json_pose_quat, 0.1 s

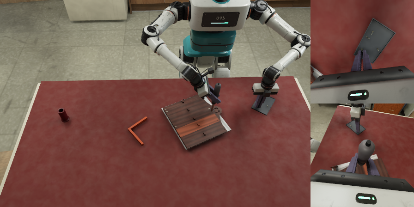R 544 -38 158, -1 65 -76, 100 0 -1, 31. L 491 236 20, 5 0 -100, 0 100 0, 7. Base. Camera 1405 -359 1235, -61 -1 -79, 0 100 -2
{"right": {"position": [0.544, -0.038, 0.158], "rotation": [0.249, -0.663, -0.662, -0.244], "gripper": 0.031}, "left": {"position": [0.491, 0.236, 0.020], "rotation": [0.026, 0.000, 1.000, 0.002], "gripper": 0.007}, "base": [0.000, 0.000, 0.000]}

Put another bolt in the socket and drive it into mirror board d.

{"right": {"gripper": 0.000}, "left": {"position": [0.491, 0.235, 0.016], "rotation": [0.027, 0.001, 1.000, 0.001], "gripper": 0.008}}
